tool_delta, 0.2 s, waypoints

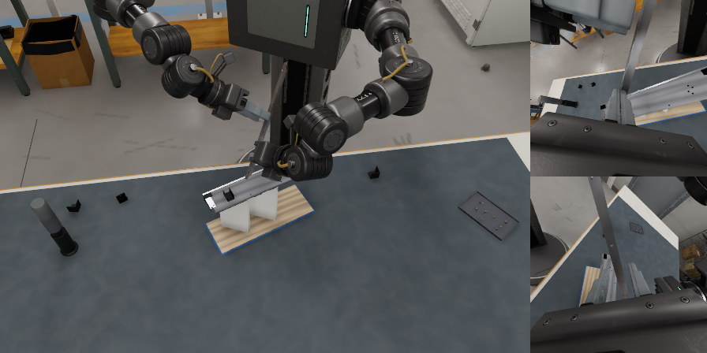R -9 736 767, 79 61 7, 53 -62 -58, 36. L -20 796 684, -53 62 58, 79 61 7, 0. Base. Camera 1099, 0 78 62, 100 -1 0

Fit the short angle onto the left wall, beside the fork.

R500498514500500500500 L500500500500500500503 B500500500
